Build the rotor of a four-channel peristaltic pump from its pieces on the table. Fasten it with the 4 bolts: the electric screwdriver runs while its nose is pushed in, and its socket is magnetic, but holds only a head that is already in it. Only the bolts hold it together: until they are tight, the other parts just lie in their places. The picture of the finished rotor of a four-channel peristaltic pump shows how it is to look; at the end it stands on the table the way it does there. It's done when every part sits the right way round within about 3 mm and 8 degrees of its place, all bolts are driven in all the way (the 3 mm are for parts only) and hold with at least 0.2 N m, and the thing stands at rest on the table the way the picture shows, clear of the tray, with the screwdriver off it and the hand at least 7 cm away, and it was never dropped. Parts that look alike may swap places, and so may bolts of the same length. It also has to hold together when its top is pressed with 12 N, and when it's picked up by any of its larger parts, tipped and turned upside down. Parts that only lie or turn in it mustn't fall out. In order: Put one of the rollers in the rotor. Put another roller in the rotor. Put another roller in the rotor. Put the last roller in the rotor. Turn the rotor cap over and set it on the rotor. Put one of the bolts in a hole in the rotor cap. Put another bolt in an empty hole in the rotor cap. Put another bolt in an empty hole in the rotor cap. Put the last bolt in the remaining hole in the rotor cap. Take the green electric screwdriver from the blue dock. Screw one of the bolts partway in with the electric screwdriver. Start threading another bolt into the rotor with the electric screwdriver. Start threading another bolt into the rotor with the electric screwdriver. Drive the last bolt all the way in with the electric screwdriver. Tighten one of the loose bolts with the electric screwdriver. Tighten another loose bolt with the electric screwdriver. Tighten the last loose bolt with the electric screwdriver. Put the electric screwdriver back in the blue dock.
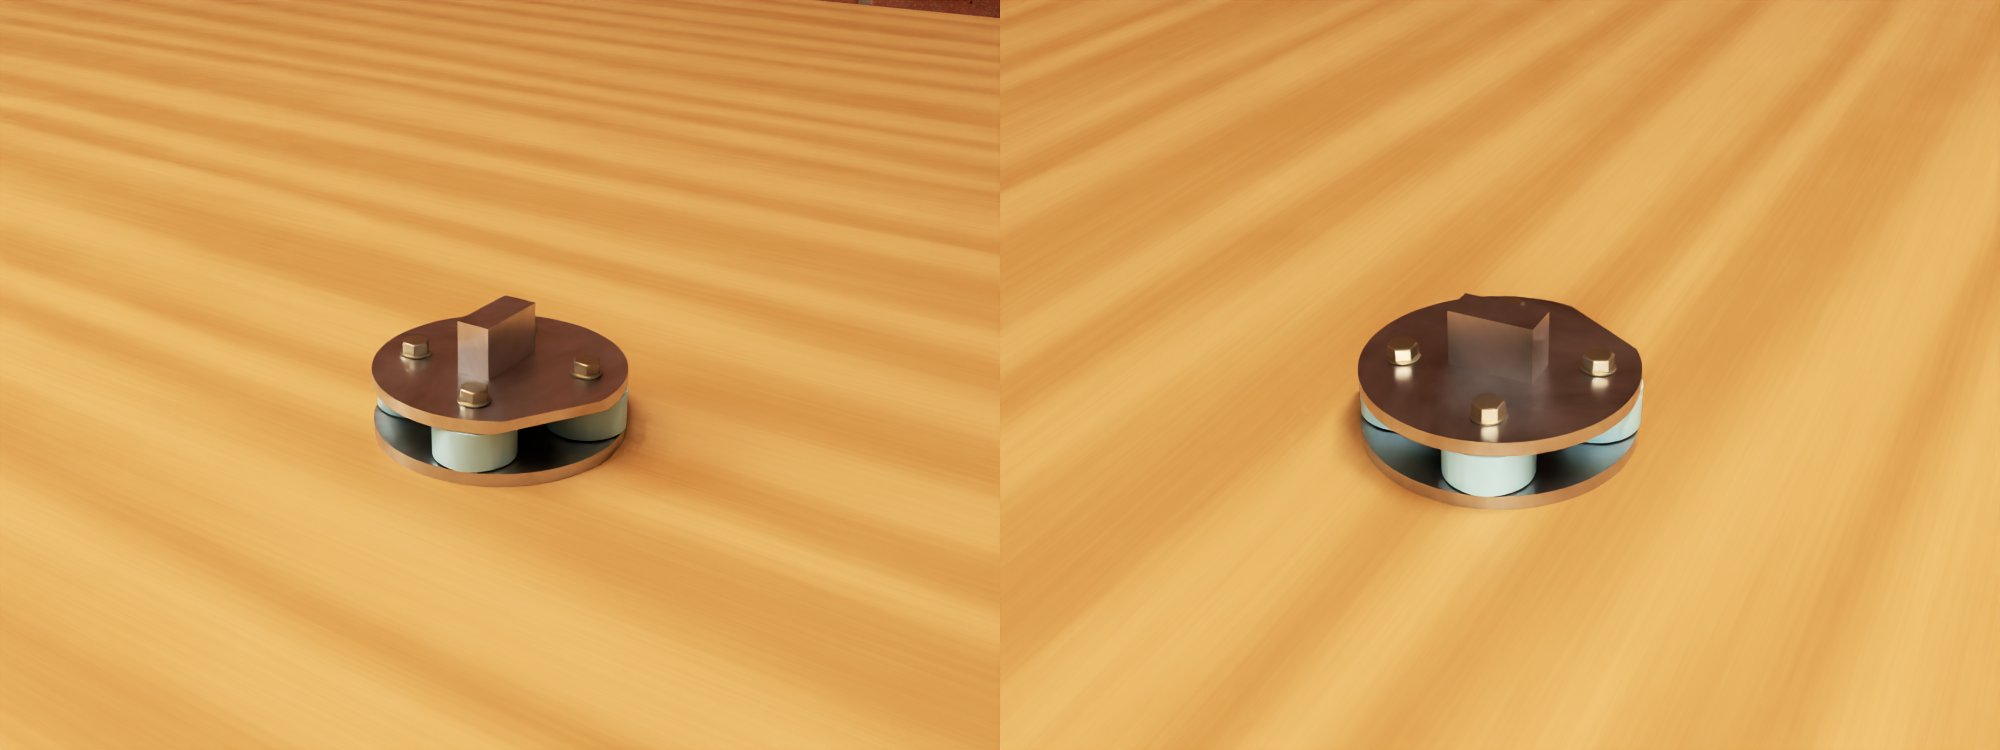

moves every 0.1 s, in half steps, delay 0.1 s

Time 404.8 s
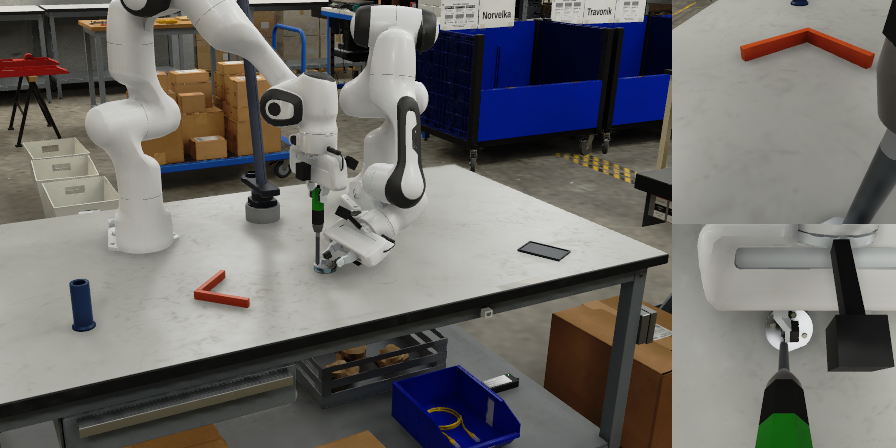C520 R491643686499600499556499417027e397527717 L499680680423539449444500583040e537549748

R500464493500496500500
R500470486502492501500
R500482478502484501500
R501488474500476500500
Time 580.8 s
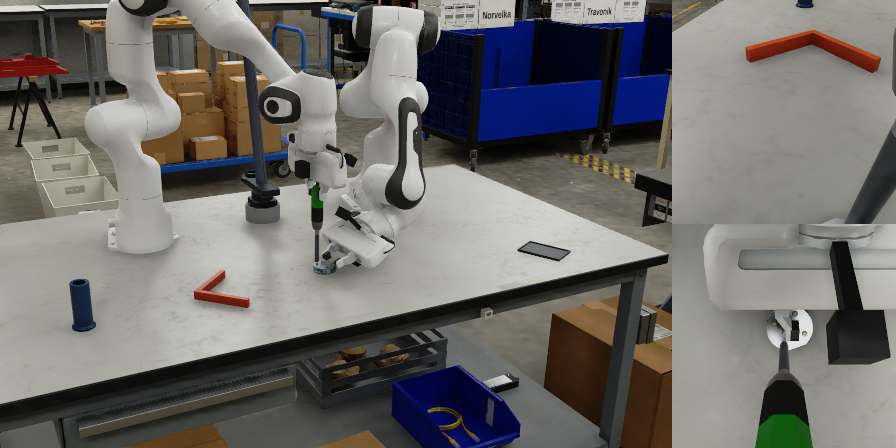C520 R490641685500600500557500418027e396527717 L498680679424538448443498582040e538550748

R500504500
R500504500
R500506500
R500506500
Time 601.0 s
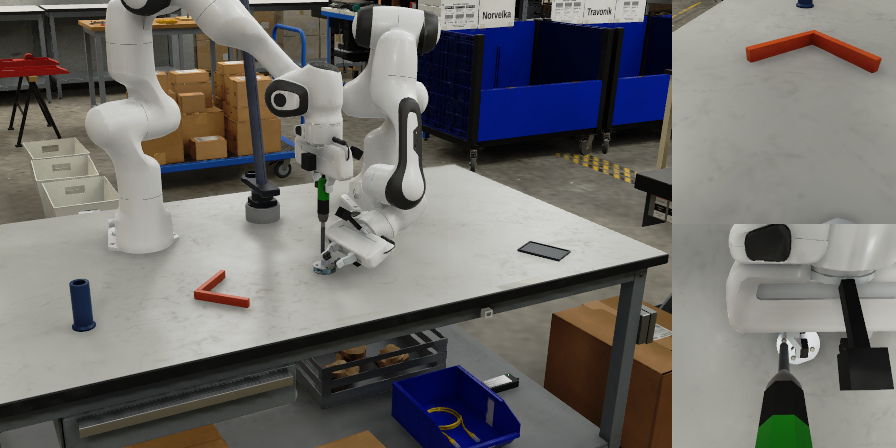C520 R494639691500600500557500418027e396527718 L498680679424538448443498582040e538550747

R500512500
R500508500
R500506500
hold
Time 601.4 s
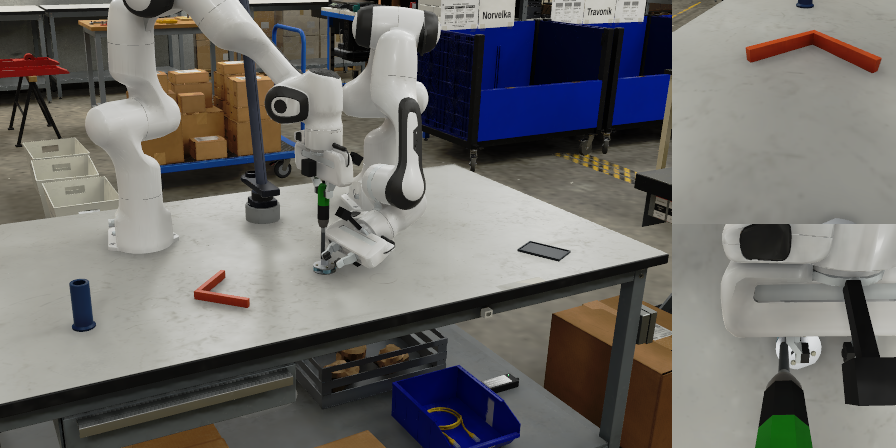C520 R494642691500600500557500418027e398527717 L498680679424538448443498582040e538550747

R500502500
R501504498
R500506500
R500508500
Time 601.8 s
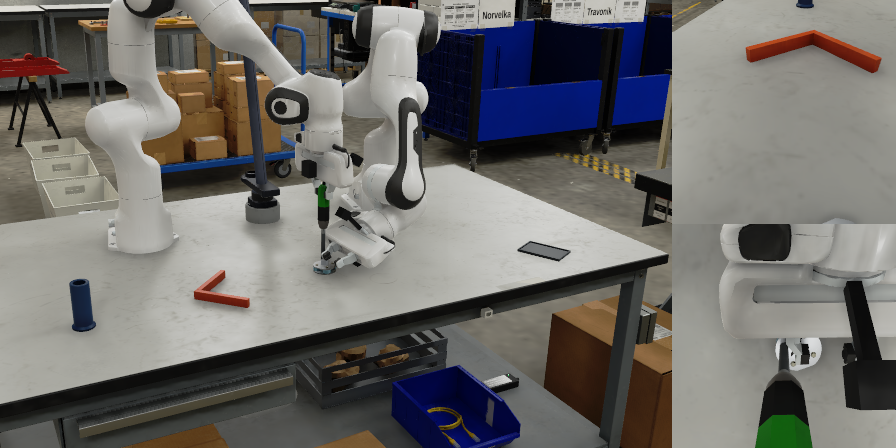C520 R494643691500600500557500418027e398527717 L498680679424538448443498582040e538550747

R499510502
hold
R499510502
hold
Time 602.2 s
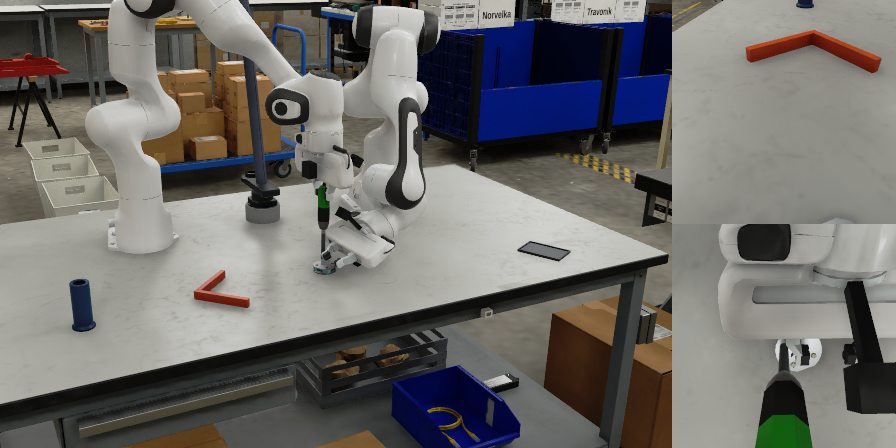C520 R494643691500600500557500418027e399527716 L498680679424538448443498582040e538550747

hold
hold
R497508501
hold
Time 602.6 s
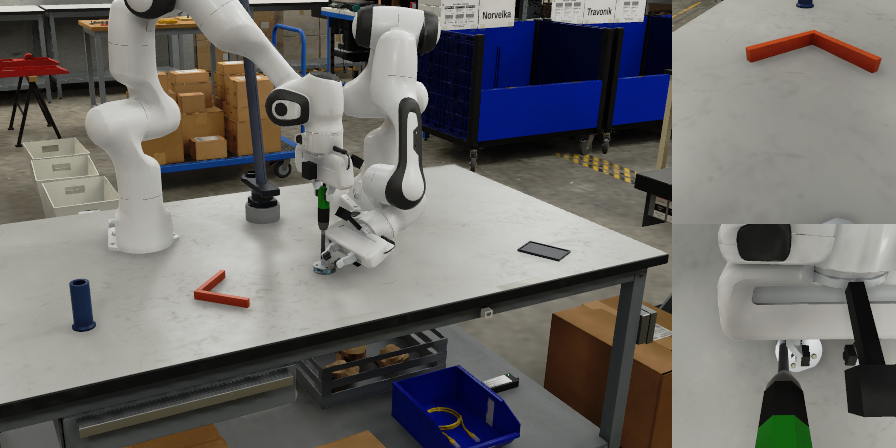C520 R494644691500600500557500418027e399528716 L498680679424538448443498582040e538550747

hold
R500508500
hold
hold
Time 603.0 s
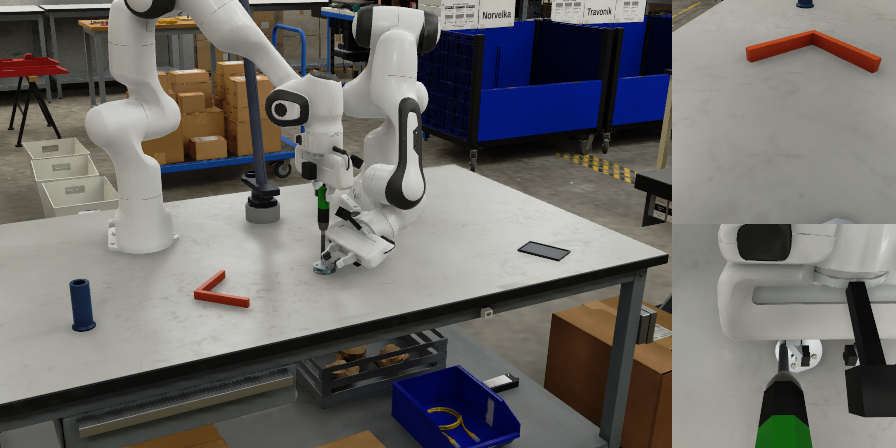C520 R494644691500600500557500418027e399528716 L498680679424538448443498582040e538550747

hold
R497508501
hold
hold
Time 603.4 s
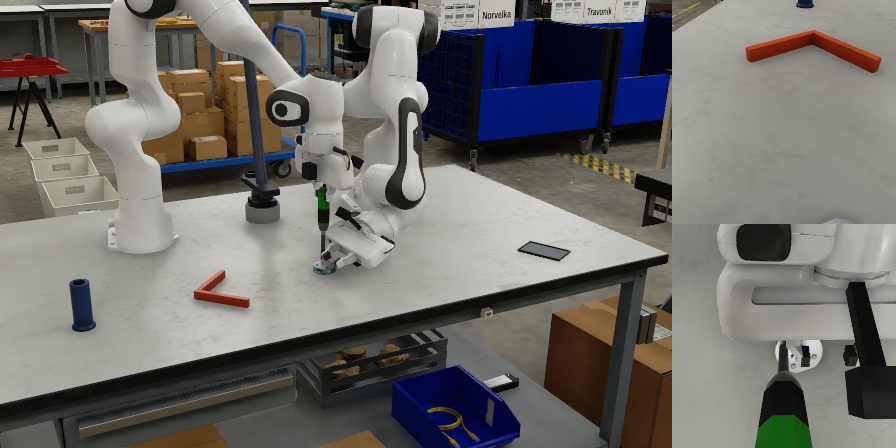C520 R494644691500600500557500418027e399528716 L498680679424538448443498582040e538550747

R500508500
hold
hold
R497508501
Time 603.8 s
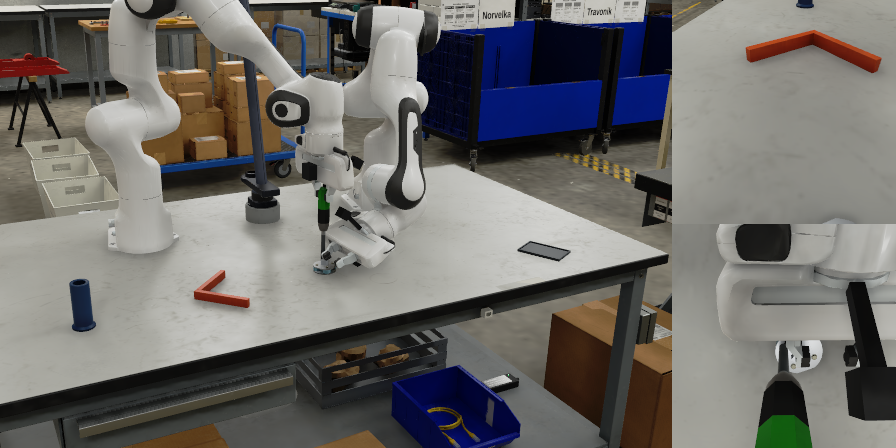C520 R494644691499600500557500418027e399528716 L498680679424538448443498582040e538550747

hold
hold
hold
hold
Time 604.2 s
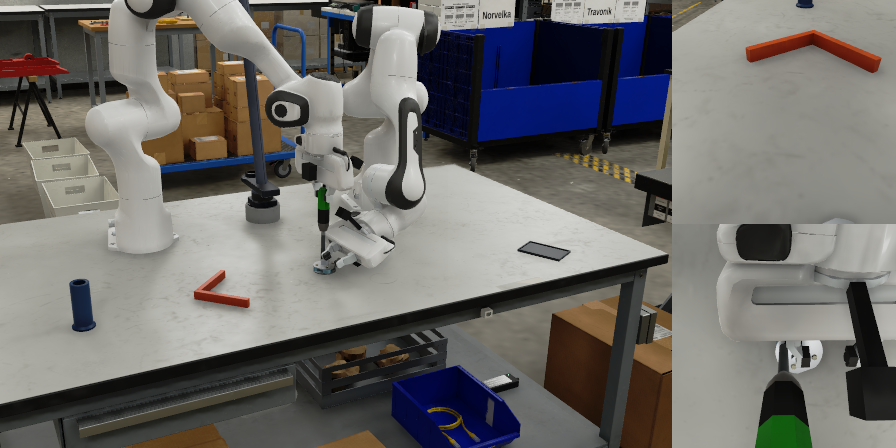C520 R494644691500600500557500418027e399528716 L498680679424538448443498582040e538550747

hold
hold
hold
hold
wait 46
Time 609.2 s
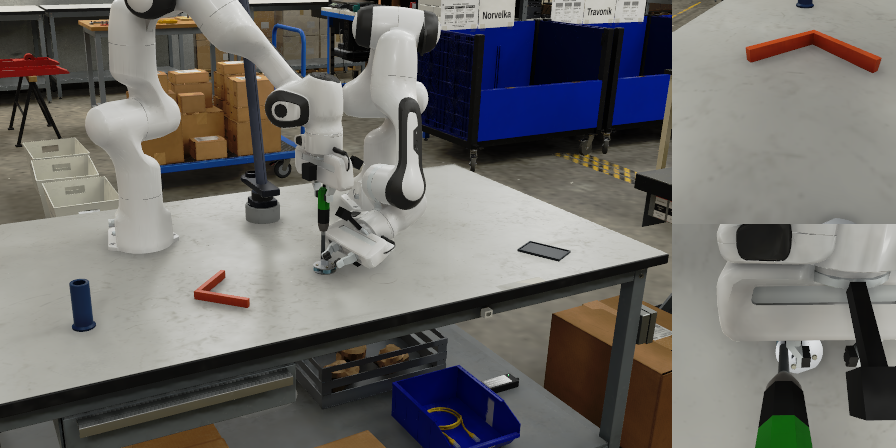C520 R494644691500600500557500418027e399528716 L498680679424538448443498582040e538550747

hold
hold
hold
hold
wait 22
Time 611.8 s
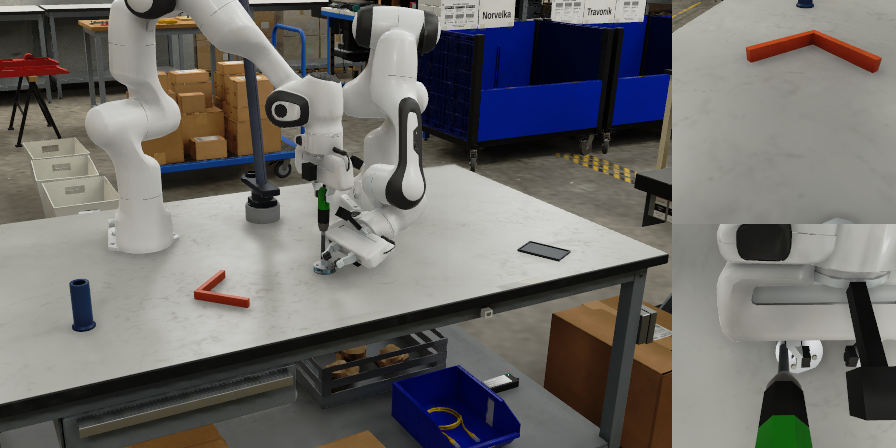C520 R494644691500600500557500418027e399528716 L498680679424538448443498582040e538550747

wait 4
R497492501
R497472501
R484454492
R467442478
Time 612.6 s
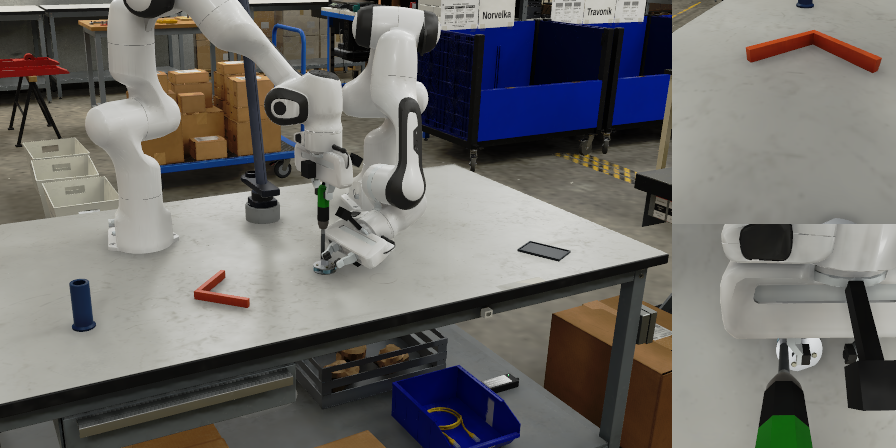C520 R494642691500600500557500418027e398527717 L498680679424538448443498582040e538550747

R445452460500502500500
R424470448
R414480442500504500500
R412480441
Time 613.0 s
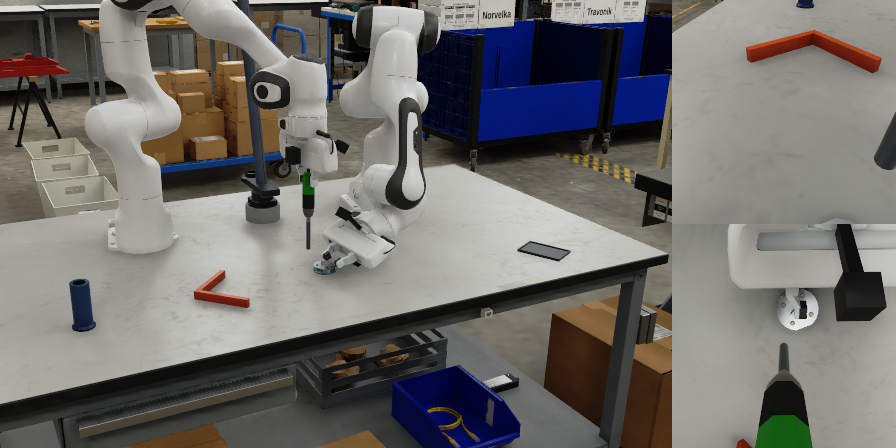C520 R483633683500600500556500417027e387524724 L498680679424538448443498582040e538550747

R412480441 L506502509
R411482439501504503500 L514484515
R413484443 L528460526
R413484446500504500500 L540440537
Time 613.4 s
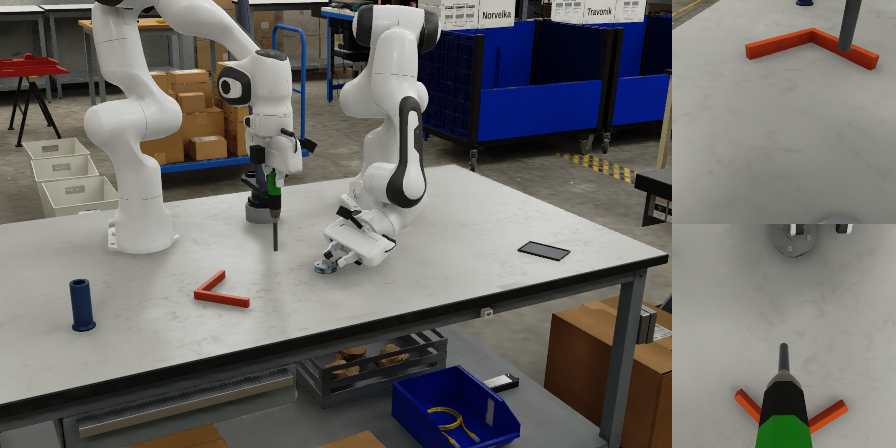C520 R464629670501600500555500416027e377523731 L500679681424539448442499582040e538548749

R414482445 L553442550
R412482441499504502500 L558448556
R412484441 L558456561
R412480441 L555460559
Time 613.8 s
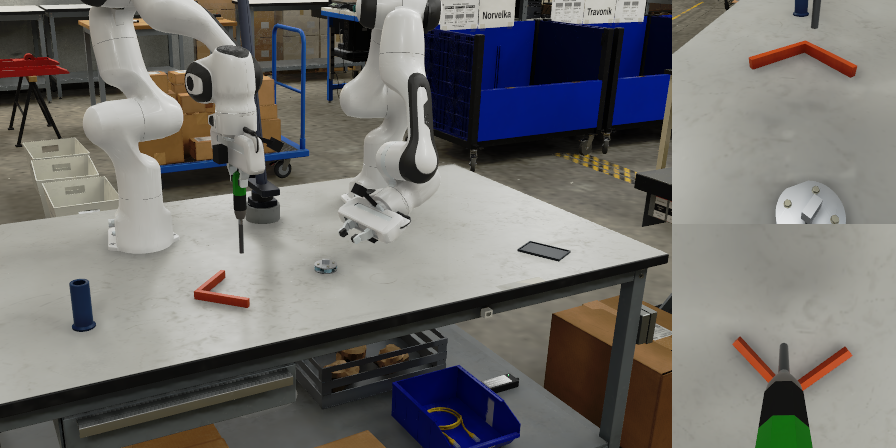C520 R445626658501600500553500415027e370524735 L510667691425540447442500582040e541537762

R412480441500504500500 L546468550
R411480439 L534476542
R411482439499504502500 L525484531
R411482439 L518488520
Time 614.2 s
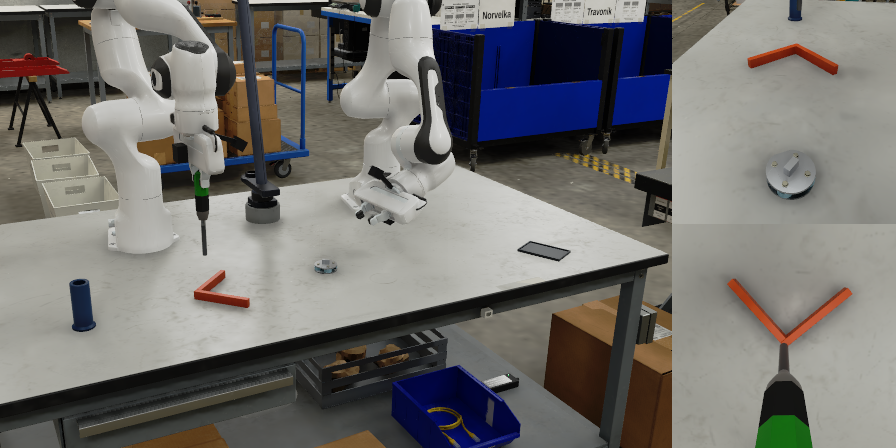C520 R427622645501600501551500414027e366525737 L519660702425540447442500582040e542531774

R412482438499502502500 L510494510
R413482439499504502500
R411484439
R407484437 L500500500
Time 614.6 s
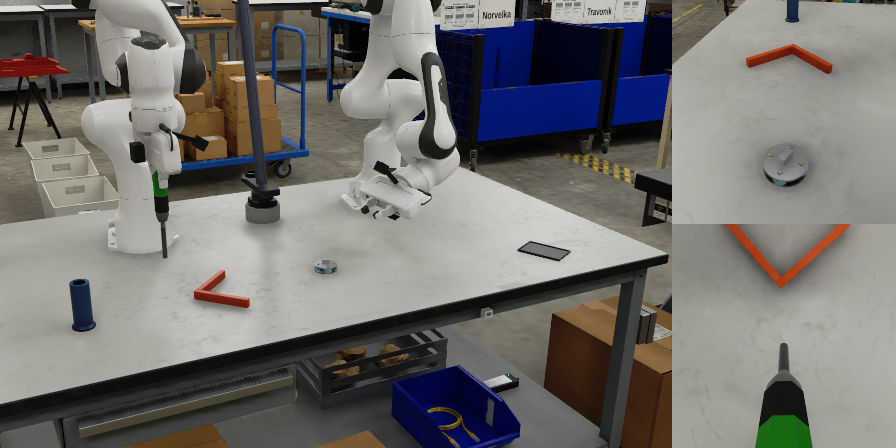C520 R408618632501600500549500413027e365524736 L522658705425539447443500582040e543530777

R407482437500504500500
R411482439
R414486445
R419490448499504502500
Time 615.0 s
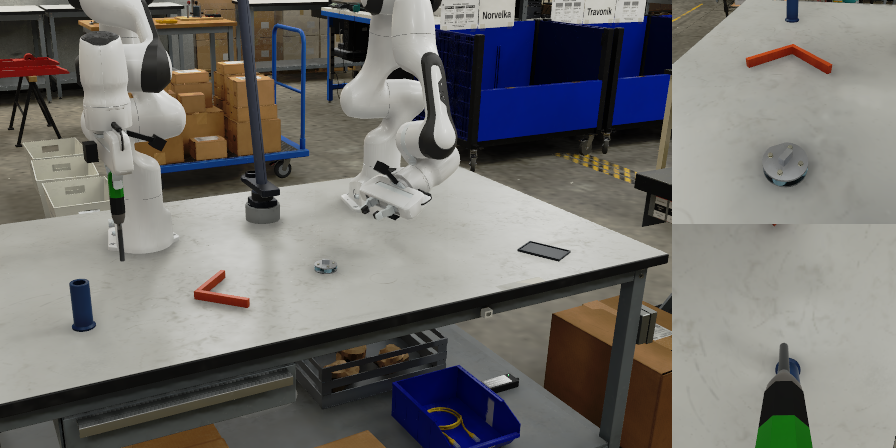C520 R389615619501600501548500412027e366524730 L522658705425539447443500582040e543530777

R431498456
R444510465
R465518476499502502500
R485520487
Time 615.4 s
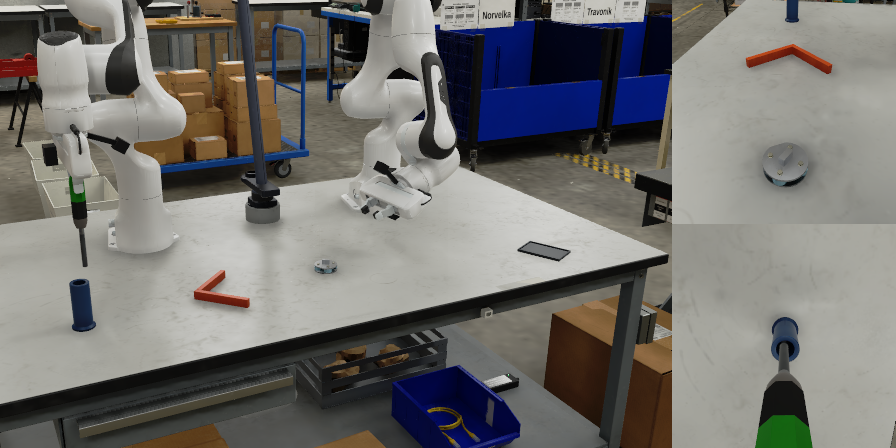C520 R374615610501600501546500411027e367524722 L522658705425539447443500582040e543530777

R498512496
hold
R501498498
hold
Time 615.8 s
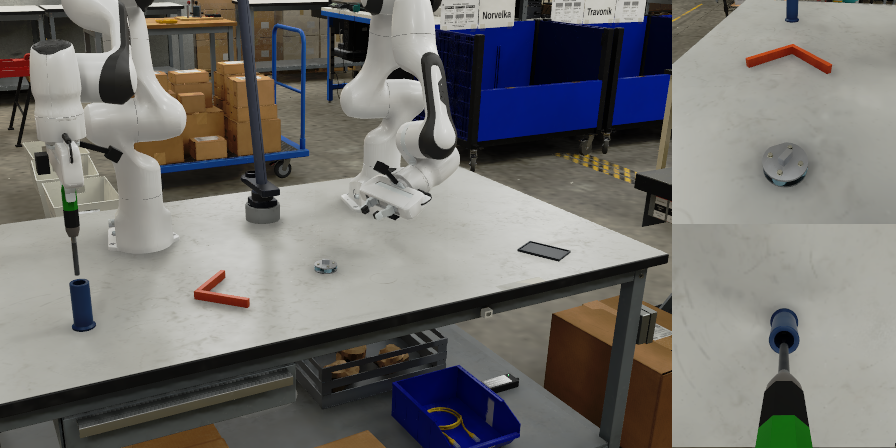C520 R372618608500600500546500411027e368524720 L522658705425539447443500582040e543530777

hold
hold
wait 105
R500506500
R499522502
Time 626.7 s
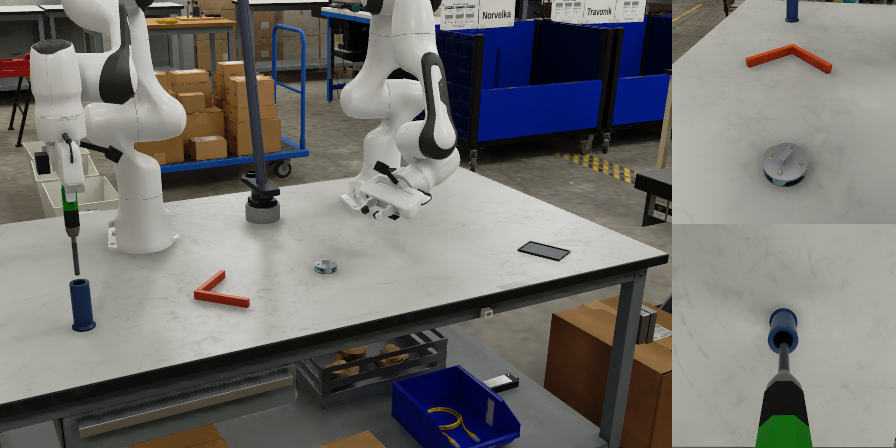C520 R372618608500600500546500411027e368524719 L522658705425539447443500582040e543530777

R501542503
R500558500
R500566500
R498562499
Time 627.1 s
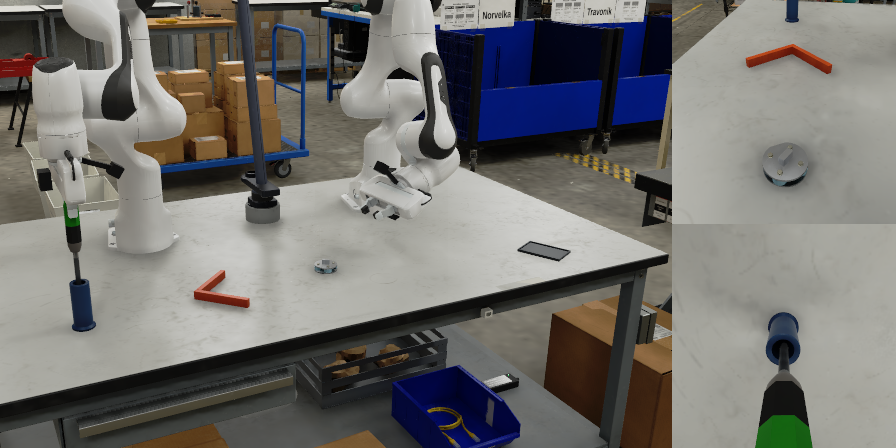C520 R372628608500600500546500411027e370524716 L522658705425539447443500582040e543530777

R498554499
R501548498
R503542499
R500534500
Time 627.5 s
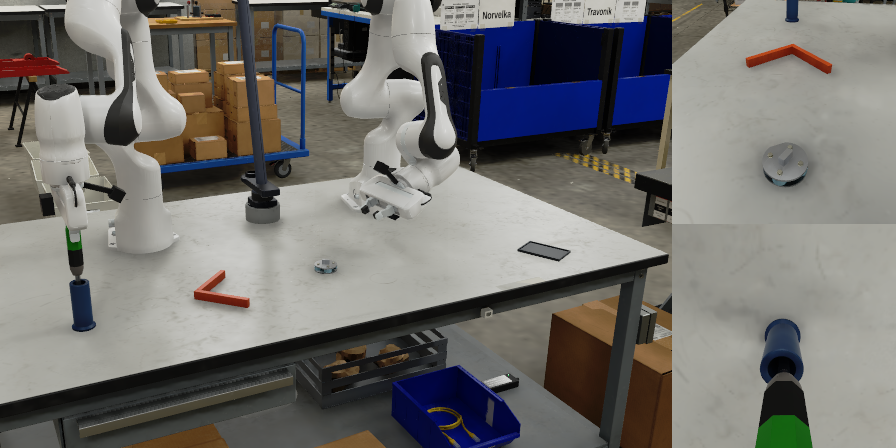C520 R372640607500600500546500411027e373525708 L522658705425539447443500582040e543530777

R499524502
R499518502
R500510500
R500504500
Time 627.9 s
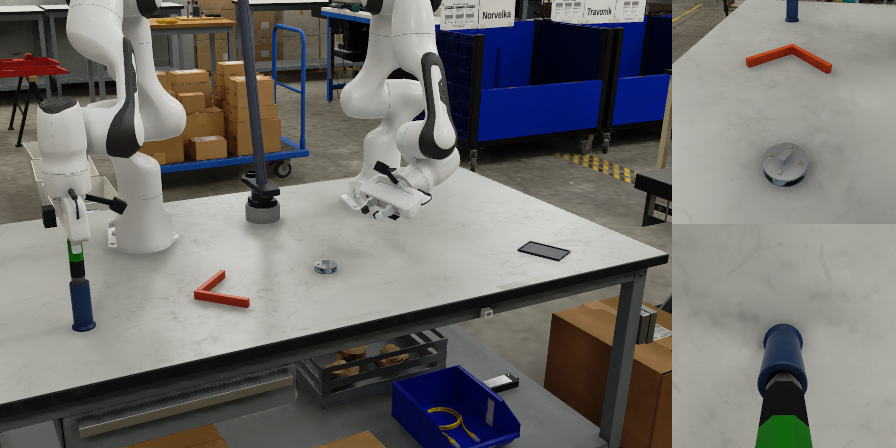C520 R372645608500600500546500411027e375526704 L522658705425539447443500582040e543530777

hold
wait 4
R501502498500500500515
hold
hold
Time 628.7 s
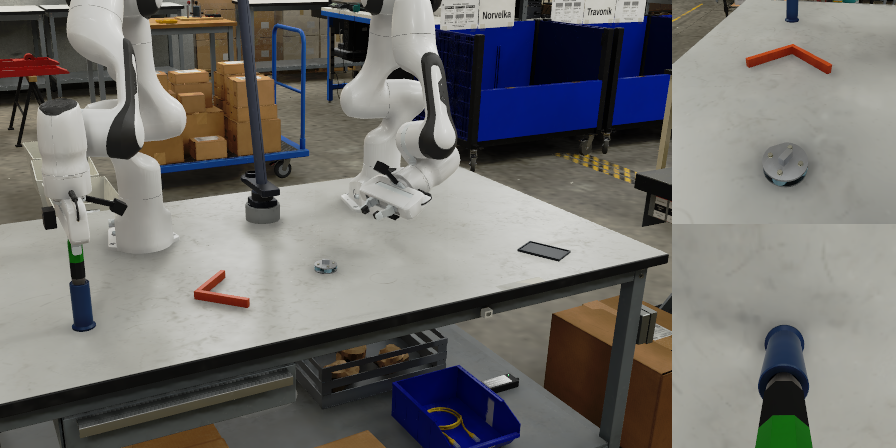C520 R372646608500600501546501411031e375526703 L522658705425539447443500582040e543530777

hold
R499500502
hold
R500488500
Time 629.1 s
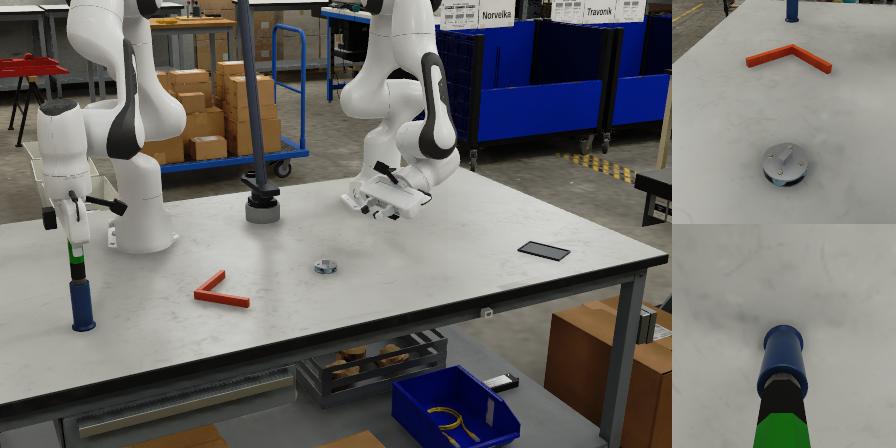C520 R372646608500600501546500411042e375526703 L522658705425539447443500582040e543530777

R500466500
R500446500
R498440499
R500446500
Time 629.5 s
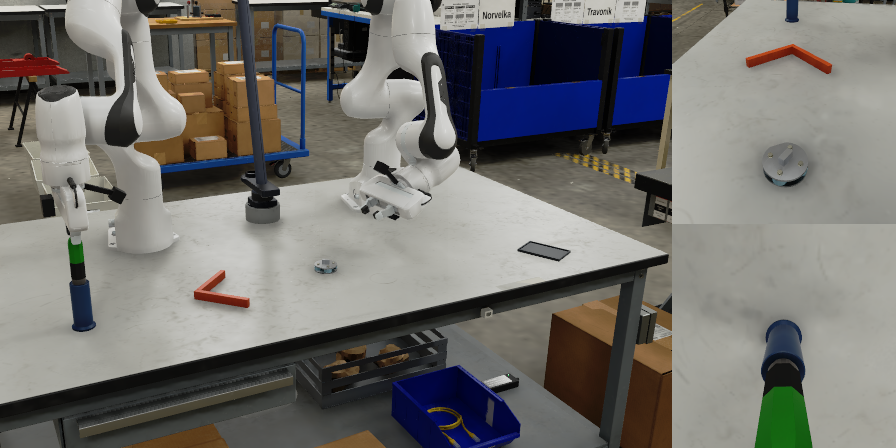C520 R372638608500600500546500411042e373525708 L522658705425539447443500582040e543530777

R500460500
R500476500
R500490500
hold
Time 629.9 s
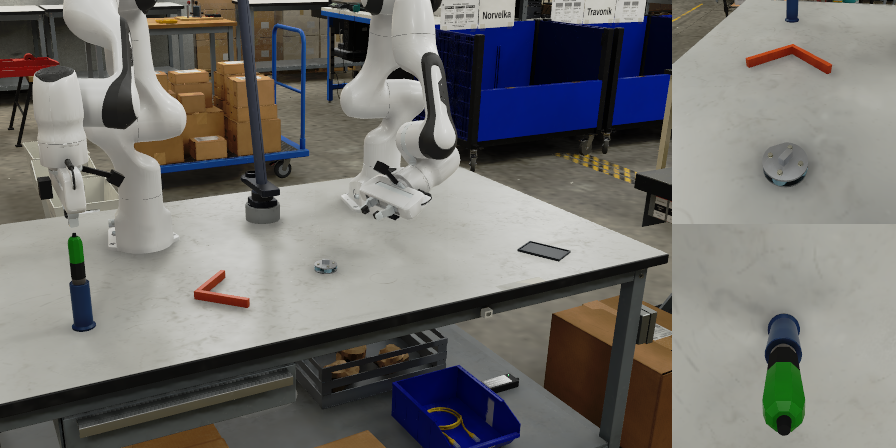C520 R371630608500600500546500411042e371524713 L522658705425539447443500582040e543530777

hold
hold
hold
hold
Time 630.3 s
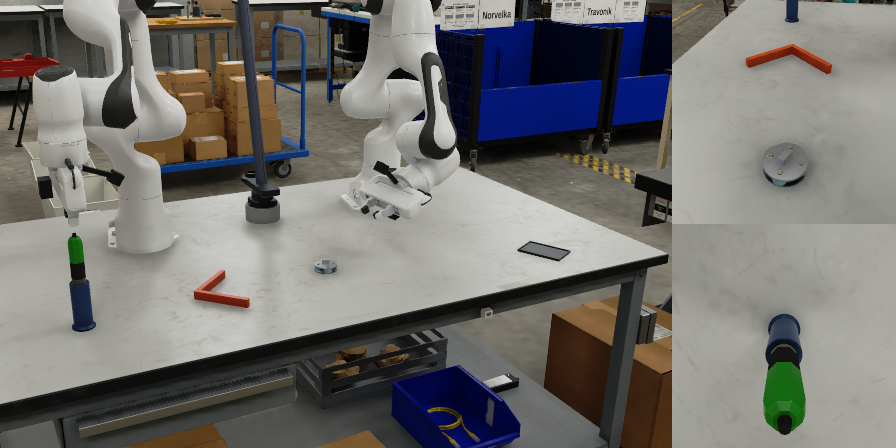C520 R372630608500600501546500411042e371524713 L522658705425539447443500582040e543530777

hold
hold
hold
hold
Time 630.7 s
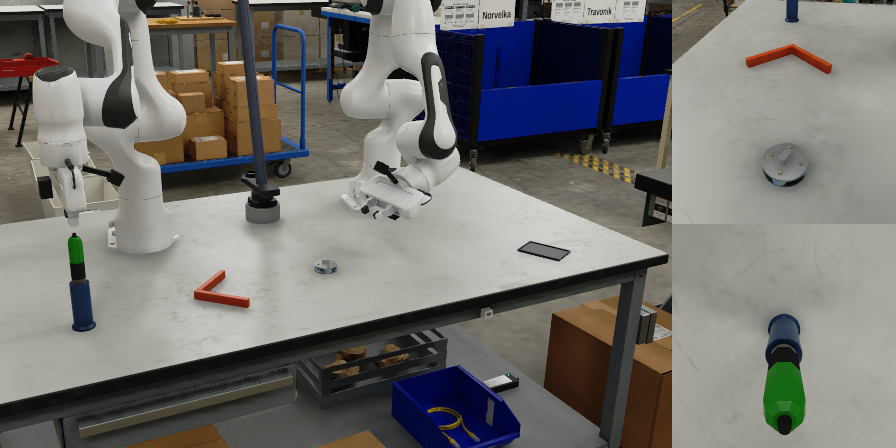C520 R372630608500600501546500411042e371524713 L522658705425539447443500582040e543530777

done
